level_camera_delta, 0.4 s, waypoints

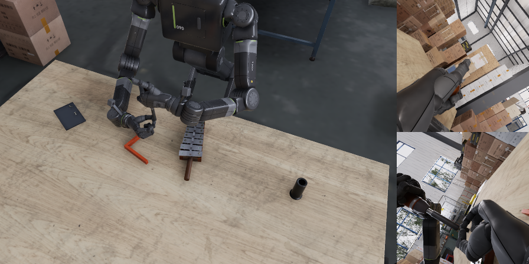R -156 938 825, 95 -29 6, 5 -4 -100, 0, tips 18 38 106, 19 51 108, 6 44 65, -10 42 58, -22 41 52. L -196 755 871, -46 -19 87, 88 4 47, 0, tips 69 -94 79, 22 -33 69, 5 -29 61, -12 -28 58, -29 -50 72. Base. Camera 1083, 1 77 64, 100 -1 0

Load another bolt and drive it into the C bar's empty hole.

R501499500500509500500t500504498i501496497m500500500r500499500l501499501 L500500500500500500500t496498501i501498495m500497498r500497496l500500499 B500500500
